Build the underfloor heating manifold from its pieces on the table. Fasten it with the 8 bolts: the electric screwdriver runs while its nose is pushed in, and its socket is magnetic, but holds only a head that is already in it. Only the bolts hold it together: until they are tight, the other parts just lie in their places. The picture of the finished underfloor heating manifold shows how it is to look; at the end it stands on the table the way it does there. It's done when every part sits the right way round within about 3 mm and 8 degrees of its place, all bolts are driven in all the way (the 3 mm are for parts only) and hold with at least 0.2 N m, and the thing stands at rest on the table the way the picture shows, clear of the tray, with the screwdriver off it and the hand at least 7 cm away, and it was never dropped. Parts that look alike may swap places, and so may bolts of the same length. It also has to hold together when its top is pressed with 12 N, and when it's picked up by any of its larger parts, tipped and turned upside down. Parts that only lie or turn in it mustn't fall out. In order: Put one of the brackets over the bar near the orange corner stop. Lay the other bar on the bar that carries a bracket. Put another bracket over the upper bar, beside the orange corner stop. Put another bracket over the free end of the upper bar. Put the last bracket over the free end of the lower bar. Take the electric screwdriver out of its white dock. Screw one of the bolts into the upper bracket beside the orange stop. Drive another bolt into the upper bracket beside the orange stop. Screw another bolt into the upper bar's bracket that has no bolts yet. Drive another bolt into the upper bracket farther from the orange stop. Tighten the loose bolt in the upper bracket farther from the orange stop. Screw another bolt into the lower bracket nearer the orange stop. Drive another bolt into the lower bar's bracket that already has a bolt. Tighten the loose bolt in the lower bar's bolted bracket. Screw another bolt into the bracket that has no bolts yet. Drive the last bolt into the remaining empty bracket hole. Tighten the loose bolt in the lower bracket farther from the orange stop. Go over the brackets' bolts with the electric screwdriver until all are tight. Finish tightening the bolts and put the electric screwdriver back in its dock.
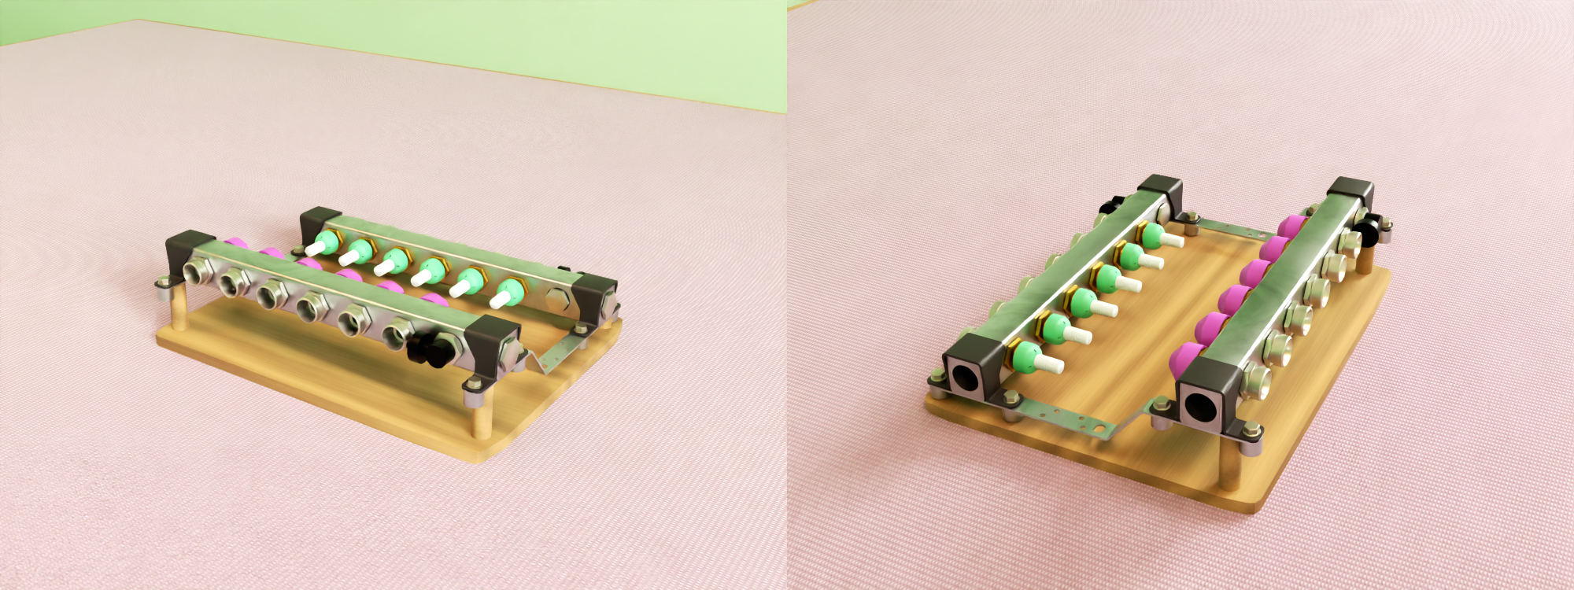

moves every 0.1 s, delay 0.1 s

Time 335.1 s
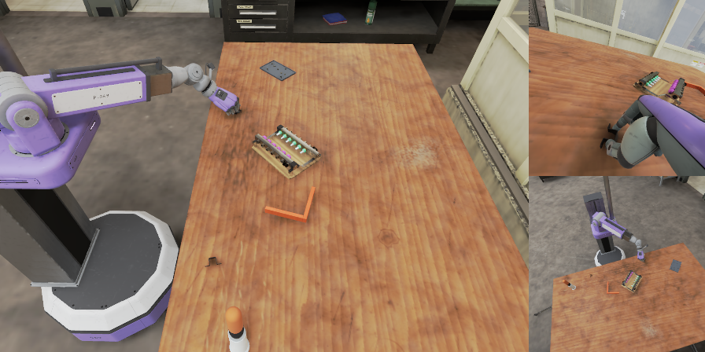C549 R468719533518593534589500454000t515534622i516564622m507533570r492528564l483531557e415667508

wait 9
Rt502512496
hold
hold
hold
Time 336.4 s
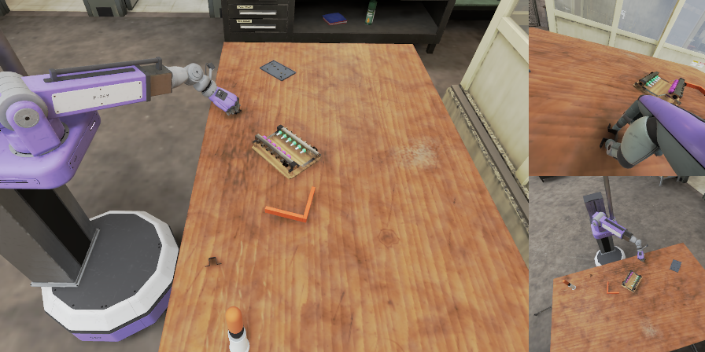C549 R468719533518593534589500454000t516534622i516564622m507533570r492528564l483531557e415667508

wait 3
R499497500t501512496
R499492500
R500486498499499500500
R502481495496497499500
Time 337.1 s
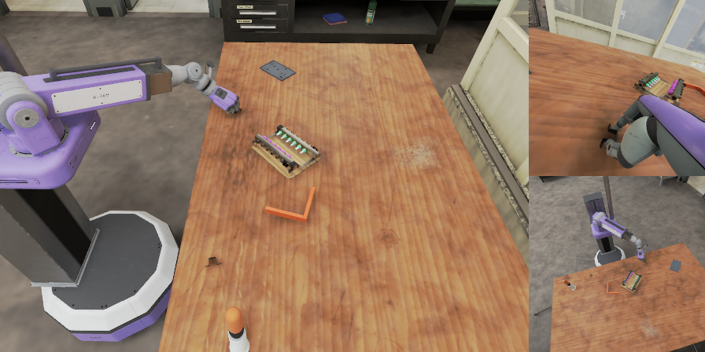C549 R468716533517593533589500455000t516534622i516564622m507533570r492528564l483531557e415665508

R505479491493495499500
R507484486489492498500
R508491482486489498500
R509494482485488498500
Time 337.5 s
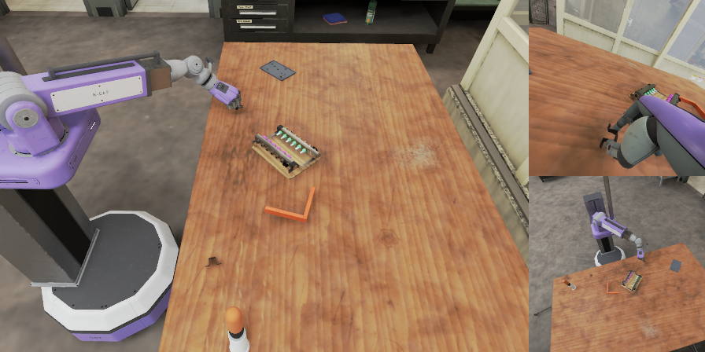C549 R471710526516597519594490468000t516534622i516564622m507533570r492528564l483531557e416660506

R510494483485488498500
R510493482485488497500
R509493482485488497500
R509493481485488498500
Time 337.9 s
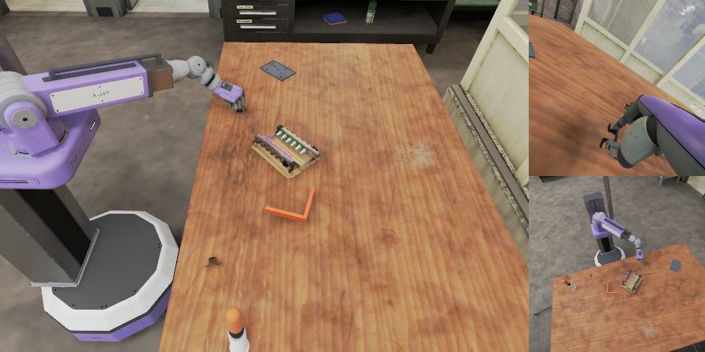C549 R475708519518598501598482487000t516534622i516564622m507533570r492528564l483531557e419659502

R509494481485488498500
R509495481485489497500
R509495482485489497500
R509495481485488498500
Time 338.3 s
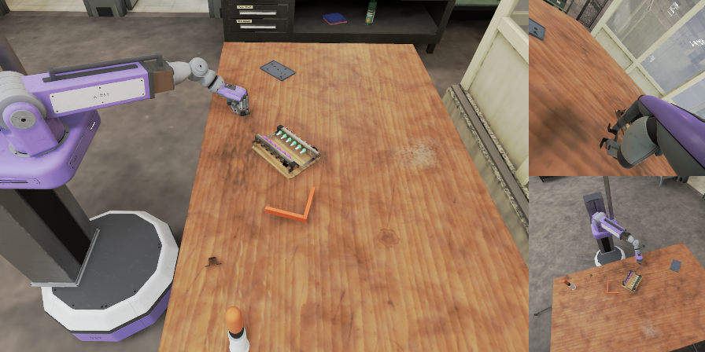C549 R479706512522596485598479505000t516534622i516564622m507533570r492528564l483531557e421658499

R508495481485488498500
R508494481485488497500
R508494481485489497500
R507494481485489498500
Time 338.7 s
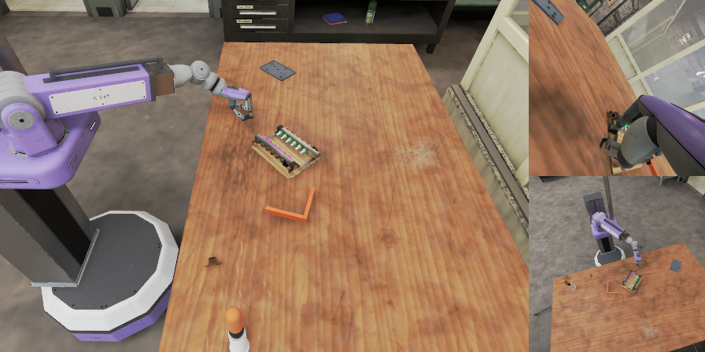C549 R483704503529591469594479526000t516534622i516564622m507533570r492528564l483531557e422658494

R507495482485488498500
R508495481485488498500
R508495480485488497500
R508495480485488497500
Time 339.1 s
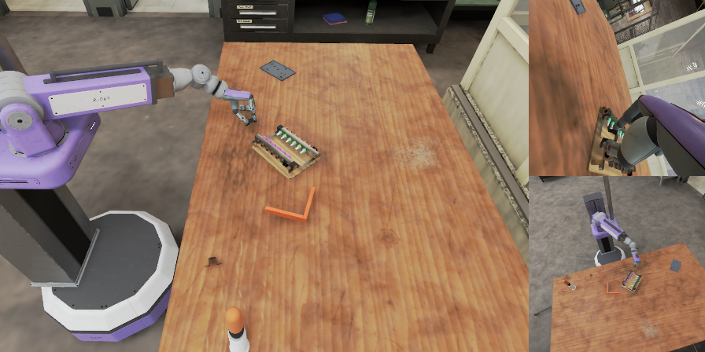C549 R487702495538581456588484546000t516534622i516564622m507533570r492528564l483531557e423658489

R508495480485488498500
R507495480485489498500
R507497481487490498500
R505502486489491498500
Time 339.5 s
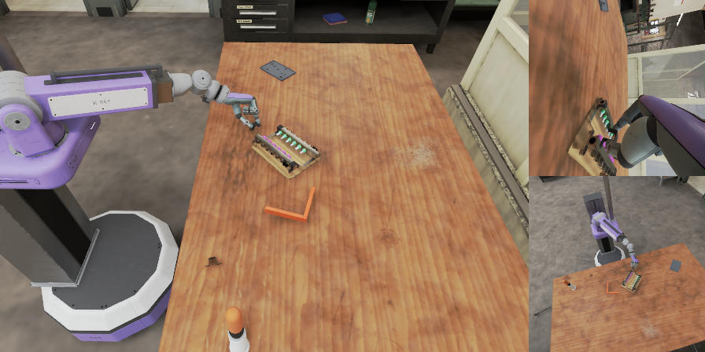C549 R490700487548570447579493562000t516534622i516564622m507533570r492528564l483531557e424659483

R504506490492494498500
R502509494496497499500
R500509497
R499505499
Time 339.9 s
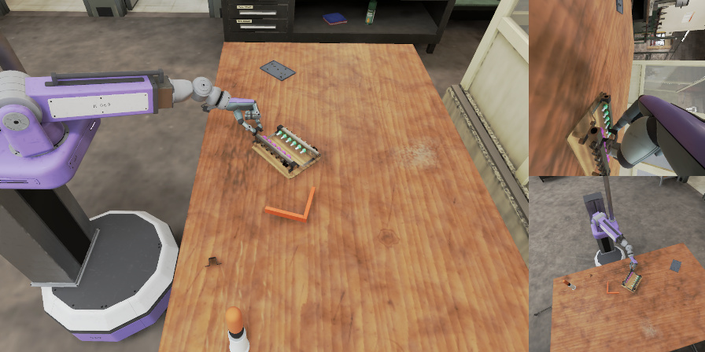C549 R492703485552565445575497566000t516534622i516564622m507533570r492528564l483531557e424663481

hold
hold
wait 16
Ri502487497
hold
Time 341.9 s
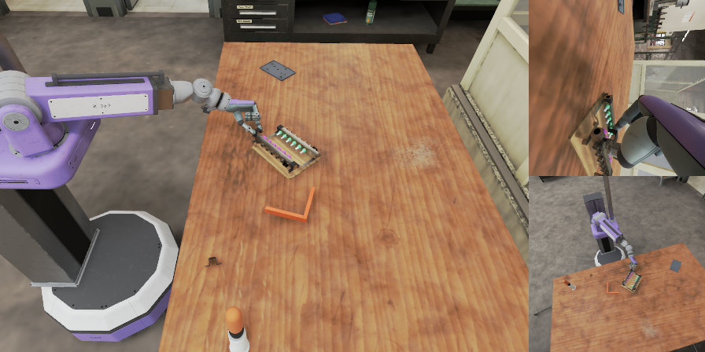C549 R491704485552565445575496566000t516534622i516564622m507533570r492528564l483531557e424663481

hold
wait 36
R499500499
R499502499
R500505498
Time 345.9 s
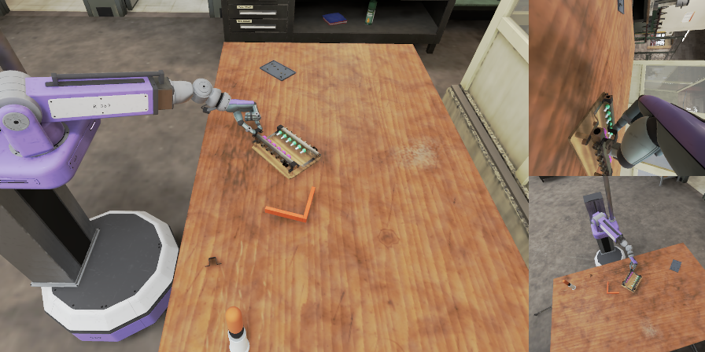C549 R491704485552565445575496566000t516534622i516564622m507533570r492528564l483531557e424663481

R500506499
R499506499
R499506500
R499505499
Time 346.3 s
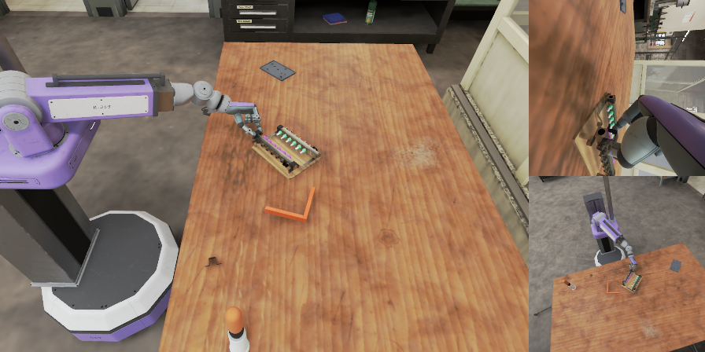C549 R491707485552565445575496566000t516534622i516564622m507533570r492528564l483531557e424665481

R500505499
R500505499
R499505499
R498505499
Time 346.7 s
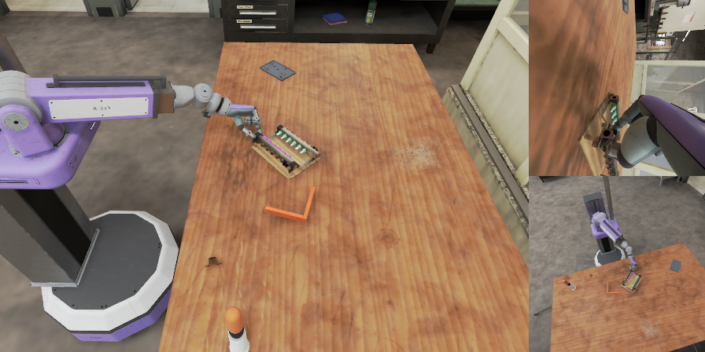C549 R491709485552565445575496566000t516534622i516564622m507533570r492528564l483531557e424667481

R499503498
Rt501511496
R499500499
hold
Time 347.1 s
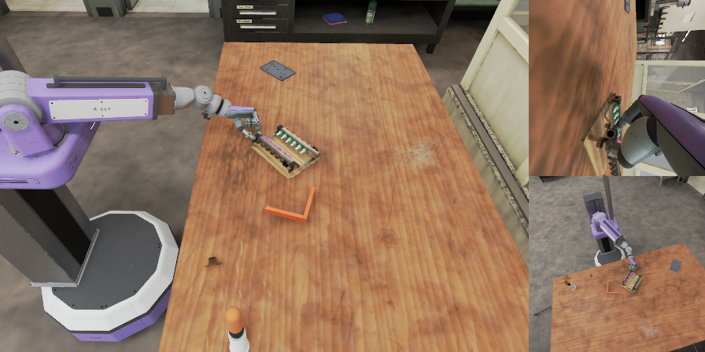C549 R491710484552565445575496566000t515534622i516564623m507533570r492528564l483531557e424668480

hold
R500500499
hold
Rt502511496
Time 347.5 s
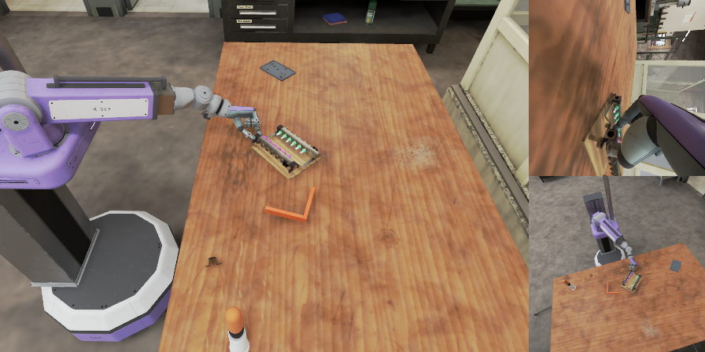C549 R491710484552565445575496566000t515534622i516564623m507533570r492528564l483531557e424668481

hold
hold
hold
hold
hold
hold
hold
hold
hold
Rt503511496
hold
hold
hold
hold
hold
hold
hold
hold
hold
hold
hold
hold
hold
hold
hold
hold
hold
hold
hold
hold
hold
hold
hold
hold
hold
hold
hold
hold
hold
hold
hold
hold
hold
hold
hold
hold
Rt503511497
hold
hold
hold
hold
hold
hold
hold
hold
hold
hold
hold
hold
hold
hold
hold
Rt504511496
hold
hold
hold
hold
hold
hold
R500500499
hold
hold
Rt503511496
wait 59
Rt503510497
hold
hold
hold
hold
hold
hold
hold
hold
hold
hold
hold
hold
hold
hold
hold
hold
hold
hold
hold
hold
hold
hold
hold
hold
hold
hold
hold
hold
hold
hold
hold
hold
hold
hold
hold
hold
hold
hold
hold
Rt502509498i501489498
R500500498t501503499i500496499r500500499
R500500498501500501500t500499500i500501500r500500499l500500499
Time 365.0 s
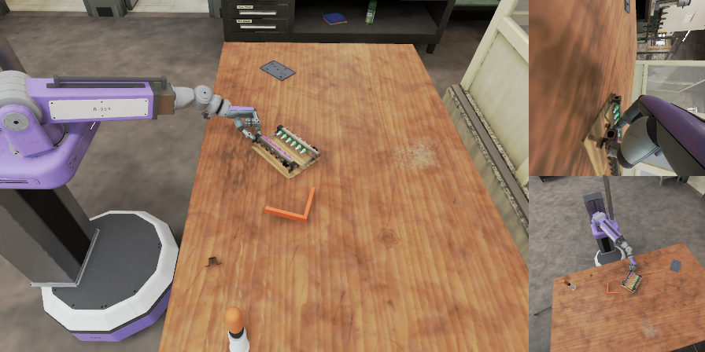C549 R491710485552565445575496566000t515533622i516564622m507533570r492528564l483531557e424668481

Rr499500500l500500499
Ri500501500r499500500l500500501
R500499499t500499500i500501500r500500501l500500501
Rt500497500i500503500r501500500
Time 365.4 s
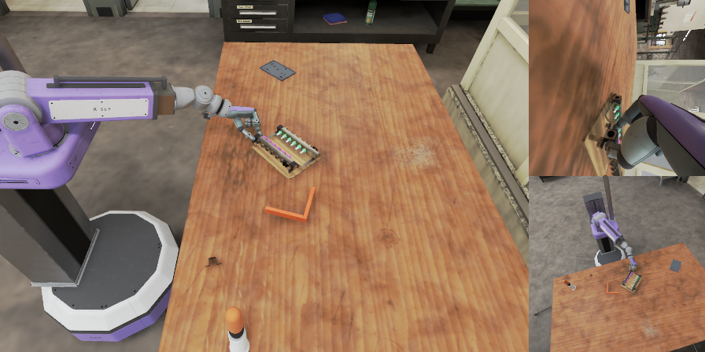C549 R491710484551566445575497566003t515532622i516566623m507533570r492528565l483531556e425668480

R500495499t501495500i501505500
R500489500499500499500i500504500m500500503r500500502l500500502
R500481500t500496500m500502505r499500505l500500506
R500474500t499497500m500502508r499502509l500501509
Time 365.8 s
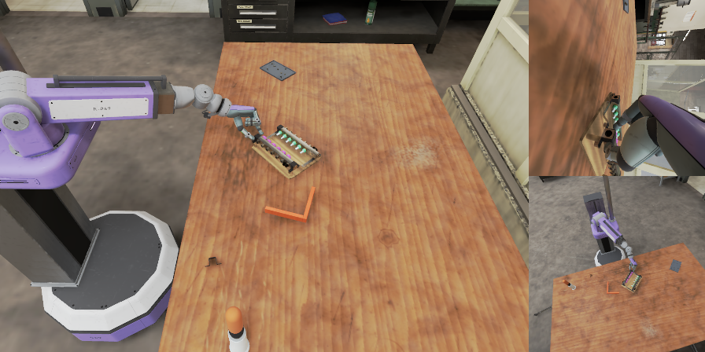C549 R491708484552565445575497566009t516527622i516570623m507533571r492528566l483531558e424665481

R500476499i499500500m499502511l500500505
R499483499r500501505l500500506
R499491499m499501504r500501503l500501506
Rm500501503r500501504
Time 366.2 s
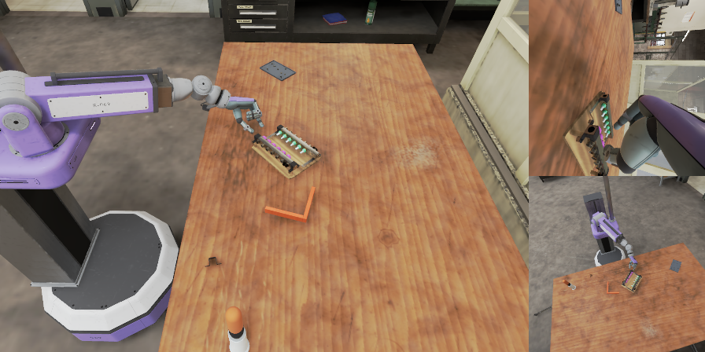C549 R491700484552565445575497566013t515525622i515570623m506535583r492530575l482531566e424659480

Rm500501503
Rl500501502
Rm500501502
hold
Rm500500501
B501505500
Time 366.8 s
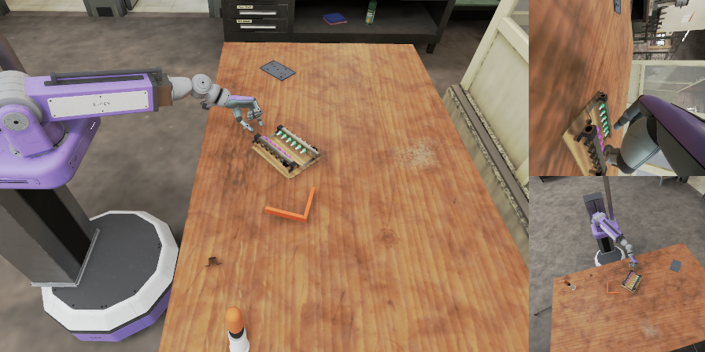C549 R491699484552565445575497566014t515525622i515570623m506536586r492531578l482532570e424659480

B503514500
B507526500
B510537500
Ri500501500 B512547500
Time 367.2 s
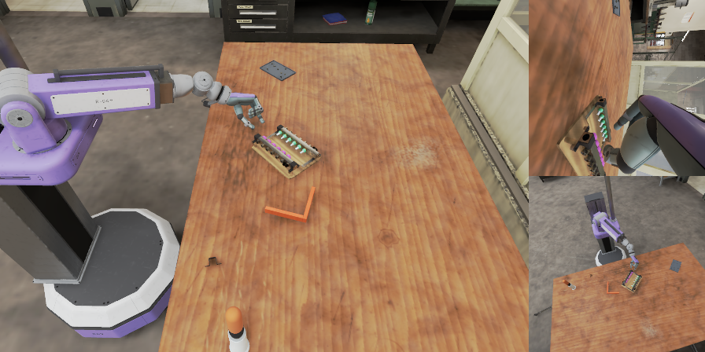C549 R493699492552565445575496566014t515525622i515570623m506536587r492531578l482532570e427659490

B513554500
B515561500
B516565500
B516566500
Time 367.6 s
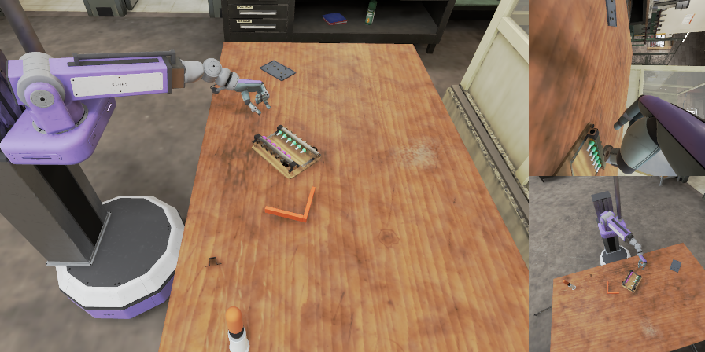C549 R499699515552565445575497566014t515525622i515571623m506536587r492531578l482532570e433659515

B516563500
B515559500
B513553500
B511546500
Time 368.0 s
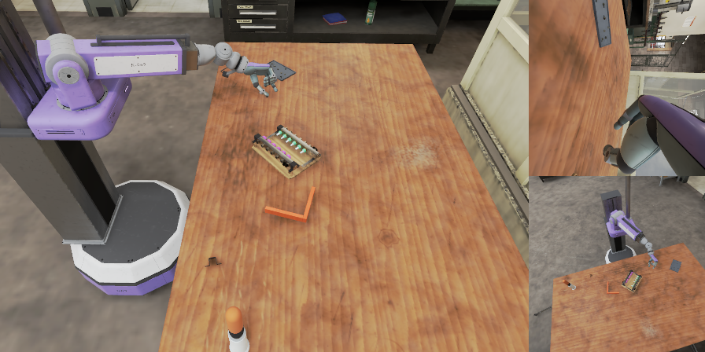C549 R506699541552565445575497566014t515525622i515571623m506536587r492531578l482532570e439659540

B508535500
B506523500
B503511500
hold
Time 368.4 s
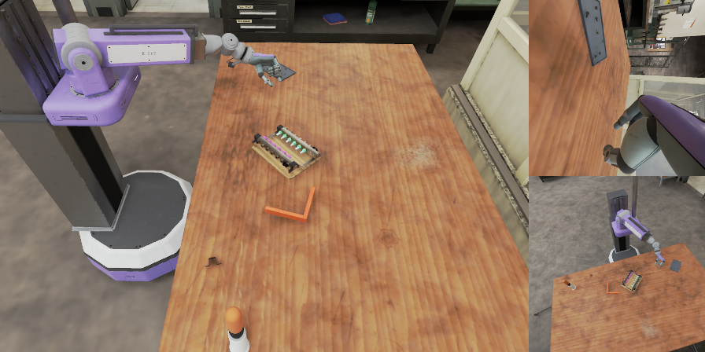C549 R509699554552565445575497566014t515525622i515571623m506536587r492531578l482532570e442659550

hold
hold
hold
hold
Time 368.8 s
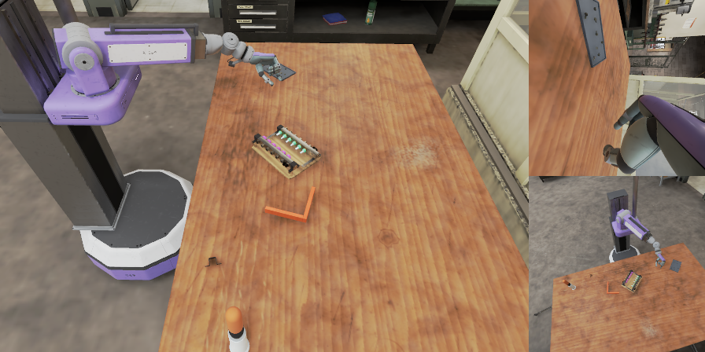C549 R509699554552565445575497566014t515525622i515571623m506536587r492531578l482532570e442659550

hold
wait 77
R500499498
R501500495
R502500489500501500500
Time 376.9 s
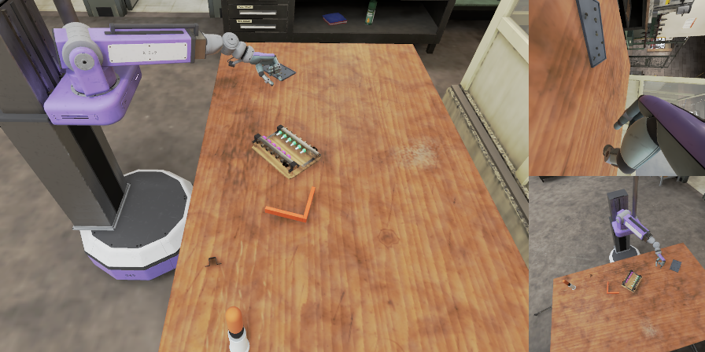C549 R510699554552565445575497566014t515525622i515571623m506536587r492531578l482532570e442659550

R504500478499502500500
R506500466499503500500
R508501456499504499500
R509502450499505499500
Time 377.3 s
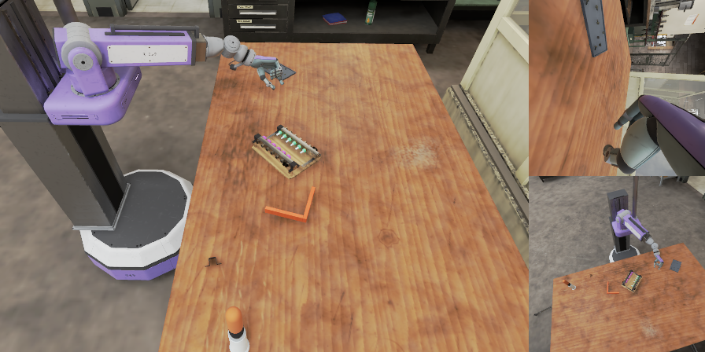C549 R512700544550565442577497564014t515525622i515571623m506536587r492531578l482532570e444660542

R511502446499505499500
R511501444498505500500t500499500
R509501443498505500500
R507502443498504499500
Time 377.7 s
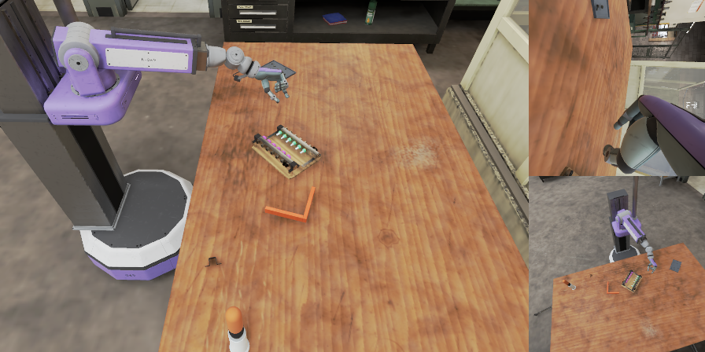C549 R516701522547563438581498559014t515524622i515571623m506536587r492531578l482532570e448661527

R505502442498504499500
R503502442499504499500i500501500
R500502442499504500500
R497502443498504500500
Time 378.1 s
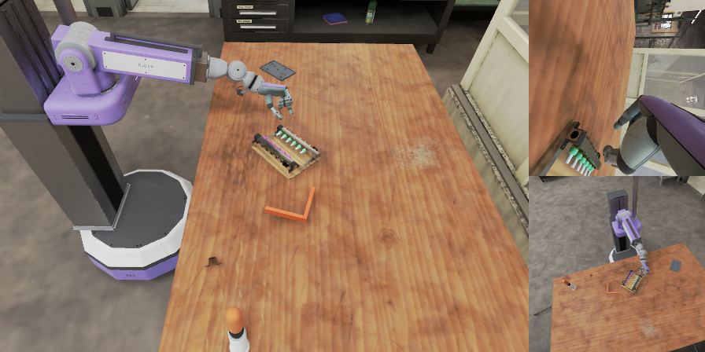C549 R518702498544562435584498554015t515524622i515571623m506536587r492531578l482532570e450662510

R495502444498504499500
R493502444498504499500
R491502445499505500500
R489501445499505500500
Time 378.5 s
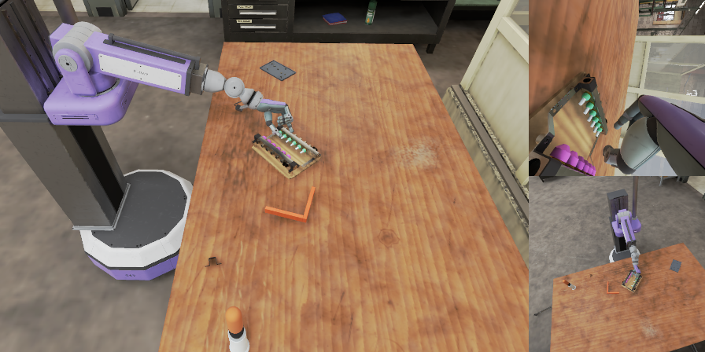C549 R516703472540560431587499549015t515524622i515571623m506536587r492531578l482532570e449664494

R487501445498504499500
R485501446498504499500
R483501447499504500500
R482500447499504500500
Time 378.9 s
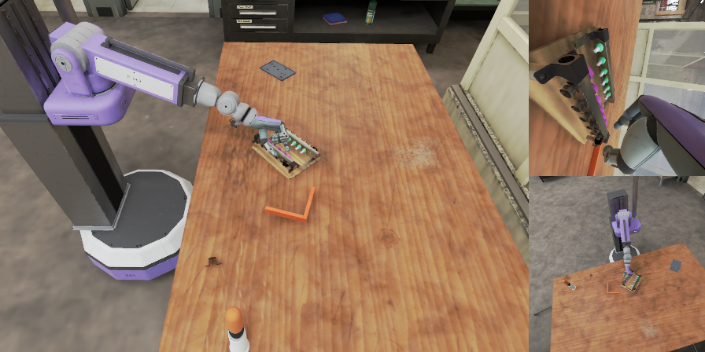C549 R511704453537559428589499545015t515524622i515571623m506536587r492531578l482532570e445665478

R481500448498504500500
R479501449498504500500
R475501448498504500500
R472501449498504499500
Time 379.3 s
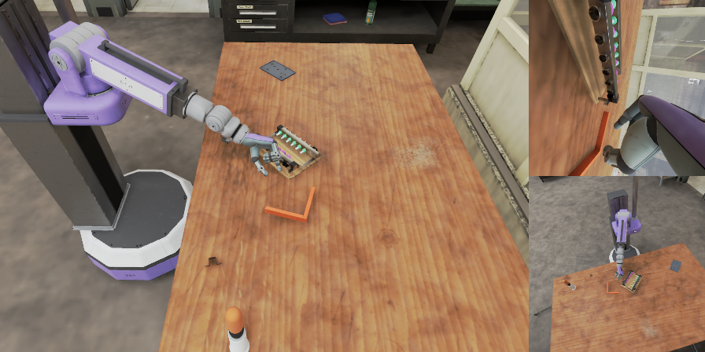C549 R503705432533558425592499540015t515524622i515571623m506536587r492531578l482532570e439666464

R470502450498504499500
R470503452499505500500
R468503453499505500500
R465503454498505500500
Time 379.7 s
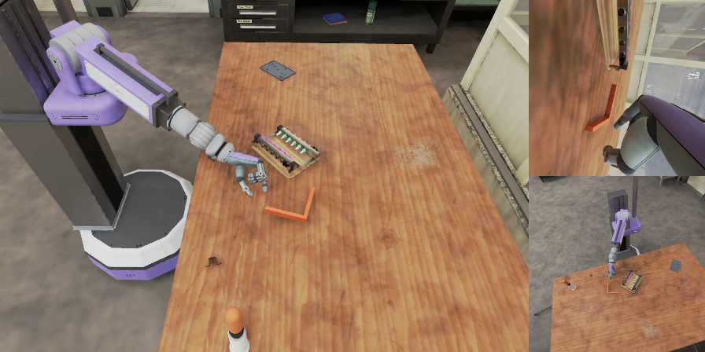C549 R491705411529556423594499535015t515524622i515571623m506536587r492531578l482532570e430667450

R463503455498505500500
R462503457498505500500
R464503456498505500500
R466503455498505500500
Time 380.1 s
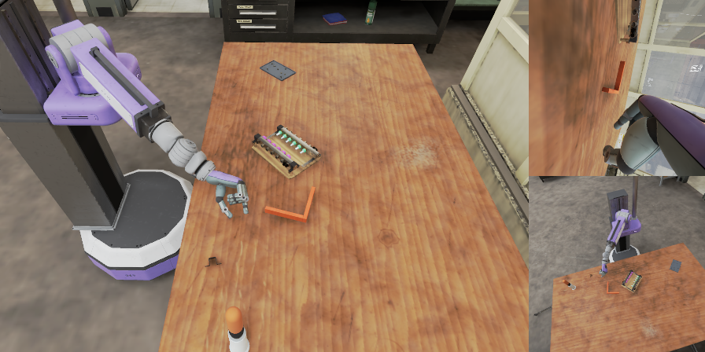C549 R476707392525555420596499529015t515524622i515571623m506536587r492531578l482532570e420669438

R471502454498505500500
R476503454498505500500
R482507459
R488512468499503500500
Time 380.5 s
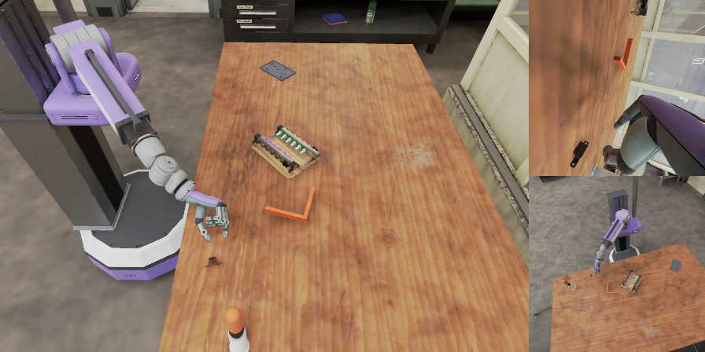C549 R465708373520553417597500523015t515524622i515571623m506536587r492531578l482532570e414671424

R494513483
R498512495
R499507501
R500502501
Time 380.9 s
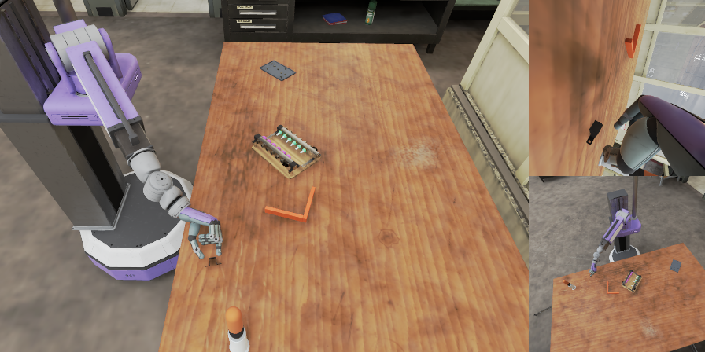C549 R463713367518552417598500521015t515524622i515571623m506536587r492531578l482532570e413676420

hold
hold
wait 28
R500500500
R501503500
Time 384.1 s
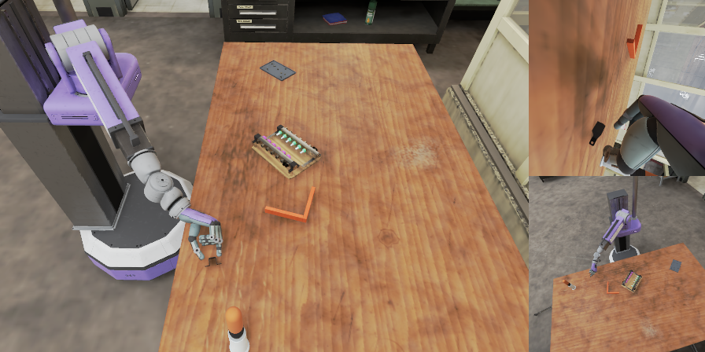C549 R463713367518552417598500521015t515524622i515571623m506536587r492531578l482532570e413676420

R502506500
R502510501
R501513501
R501512500
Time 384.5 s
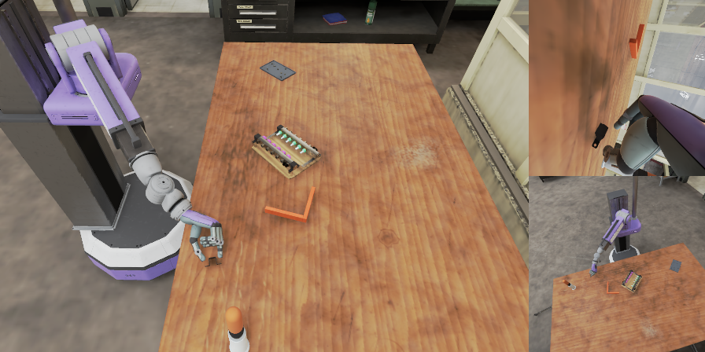C549 R463717367518552417598500521015t515524622i515571623m506536587r492531578l482532570e414679420

R500508500
hold
hold
R500500500t500501500
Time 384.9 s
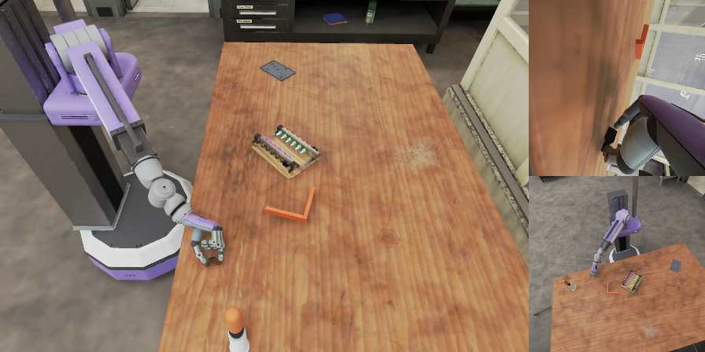C549 R464720367518552417598500521015t515524622i515571623m506536587r492531578l482532570e414681420

Rt500504500i500496500
Rt500505500i500495500
Rt500505500i500495500
Rt500504500i501494499
Rt500504500i501495499
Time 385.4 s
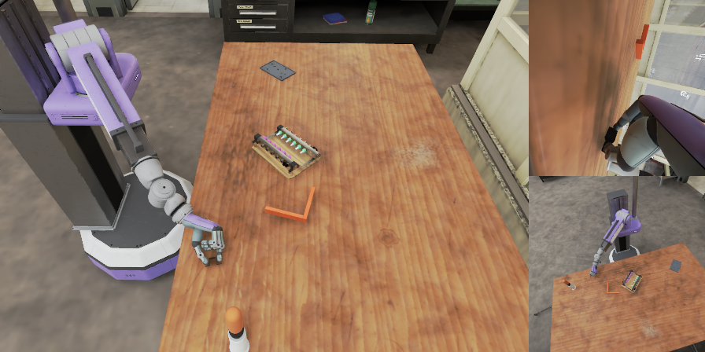C549 R464720367518552417598500521007t515529622i515566623m506536587r492531578l482532570e414681420

Rt500504500
Rt500501499i500503500
Rt500506498i500498500m500499498r500500498l500500499
Rt501510496i501491498m500498496r500499496l501499496
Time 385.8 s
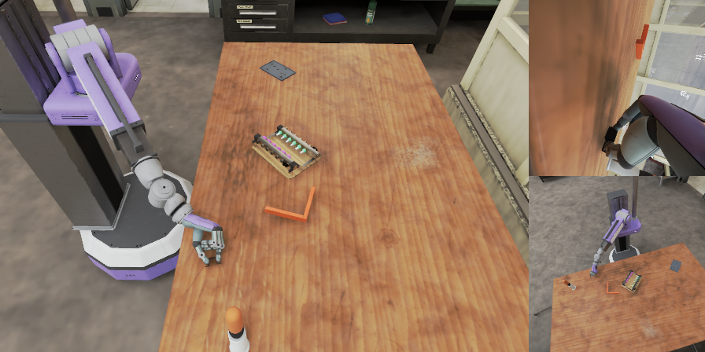C549 R464720367518552417598500521005t515531622i516565622m506536587r492531578l482532570e414681420

Rt501512496i501488498m500498496
Ri502488497m500498496r500499496l502499496
Rm500498496r500499496l502500496
Rt501512496i502488497m500499496r500499496l501500496
